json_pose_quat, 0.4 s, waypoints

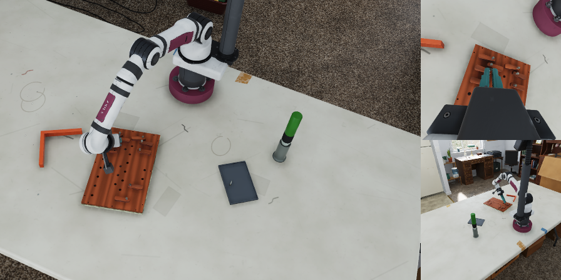R 368 -113 49, -60 -9 -80, -42 88 21, 6. Camera 1062 356 1255, -56 -13 -82, -37 92 11
{"arm": {"position": [0.368, -0.113, 0.049], "rotation": [0.318, 0.241, -0.916, -0.032], "gripper": 0.006}}

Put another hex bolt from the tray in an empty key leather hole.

{"arm": {"position": [0.368, -0.113, 0.046], "gripper": 0.000}}
